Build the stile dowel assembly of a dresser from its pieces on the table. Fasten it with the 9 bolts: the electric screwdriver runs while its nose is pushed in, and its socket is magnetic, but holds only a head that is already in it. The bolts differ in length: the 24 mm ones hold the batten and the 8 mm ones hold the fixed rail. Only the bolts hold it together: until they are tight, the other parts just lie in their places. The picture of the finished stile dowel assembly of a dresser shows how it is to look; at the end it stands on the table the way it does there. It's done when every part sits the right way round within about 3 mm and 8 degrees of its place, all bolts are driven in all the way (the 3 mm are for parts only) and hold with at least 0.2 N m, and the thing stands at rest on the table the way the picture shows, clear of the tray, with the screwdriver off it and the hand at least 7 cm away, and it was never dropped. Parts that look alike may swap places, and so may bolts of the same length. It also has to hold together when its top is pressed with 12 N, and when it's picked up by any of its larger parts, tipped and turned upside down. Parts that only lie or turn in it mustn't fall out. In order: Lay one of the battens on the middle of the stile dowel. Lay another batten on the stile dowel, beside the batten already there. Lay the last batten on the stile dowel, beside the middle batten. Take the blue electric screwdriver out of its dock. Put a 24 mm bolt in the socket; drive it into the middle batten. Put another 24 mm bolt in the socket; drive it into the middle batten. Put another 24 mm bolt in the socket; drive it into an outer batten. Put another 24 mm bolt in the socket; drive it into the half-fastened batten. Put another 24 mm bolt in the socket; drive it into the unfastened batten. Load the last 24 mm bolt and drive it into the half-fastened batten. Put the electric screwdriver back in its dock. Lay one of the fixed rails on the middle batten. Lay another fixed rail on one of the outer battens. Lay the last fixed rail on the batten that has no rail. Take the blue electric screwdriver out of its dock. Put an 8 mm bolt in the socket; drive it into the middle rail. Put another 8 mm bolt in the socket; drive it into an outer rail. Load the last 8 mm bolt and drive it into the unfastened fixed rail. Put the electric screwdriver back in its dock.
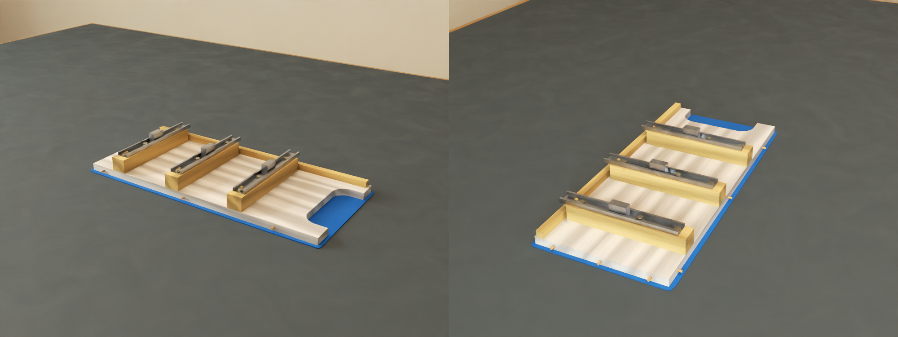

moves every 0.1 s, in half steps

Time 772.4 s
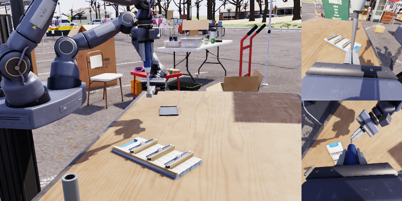C516 R492544552502600499579499561031e420467522 L492582552478525406403500522001e466505636

hold
hold
R497498500
hold
hold
R499498498500492500500
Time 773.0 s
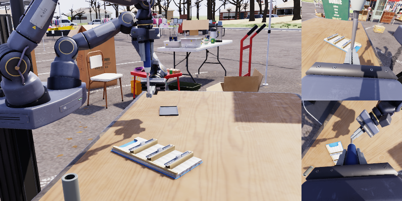C516 R492544552502600499579499561031e420467522 L492582552478525406403500522001e466505636

R497498500500468500500
R498500501499448498500
R500500503499440498500
R500500503498438501500
R500498503500436500500
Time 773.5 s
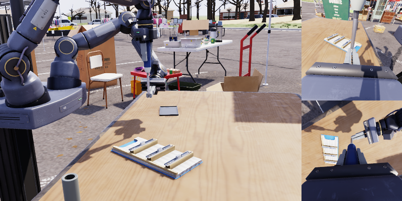C516 R492544553502600498547501588031e422468520 L492582553479525406402500522002e466505637

R497498503500436500500
R496498501500438500500
R496498501500436500500
R496500501500438500500
R498500501500438500500
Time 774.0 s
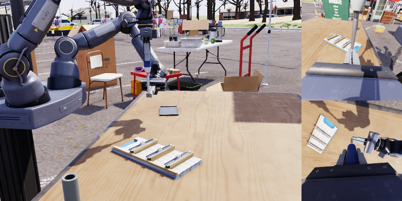C516 R492544553502600498492502600031e423468517 L492582553478525406402500522001e466505637

R498500501501436502500
R498500501501452502500
R497500500502496499500
R497500500503540497500
R499500498504562499500
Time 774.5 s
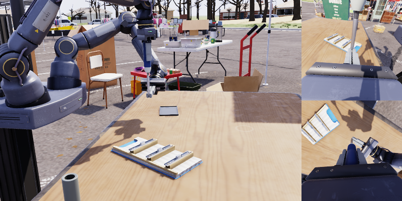C516 R492544553502600498474502597031e424469516 L492582553478525406402500522001e466505636

R499500498504564499500
R499500498504564499500
R497500497503564497500
R497500497503564497500
R497500497503562497500
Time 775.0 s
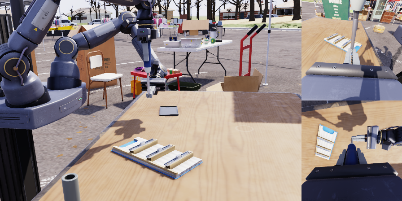C516 R492544553502600498530501595031e422468519 L492582553478525406403500522002e466505636

R497500497503564497500
R497500497503564497500
R497500497504564499500
R497500497503554497500
R497500500502526499500
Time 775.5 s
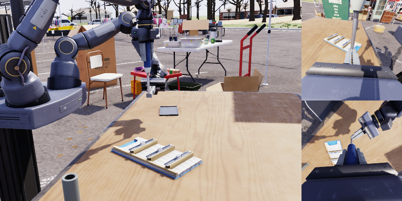C516 R492544553502600498575500566031e420467522 L492582553478525406403500522002e466505636

R497500500502500499500
hold
R499500498
hold
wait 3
R497500500502496499500
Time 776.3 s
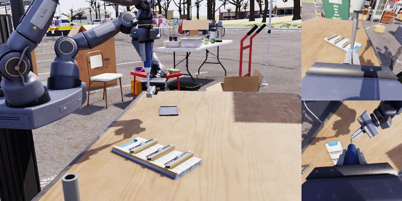C516 R492544553502600498576500565031e421467523 L492582553478525406402500522002e466505636

R498498501502470499500
R500496503500438500500
R501496504500418500500
R500498503500416500500
R500498503502418499500
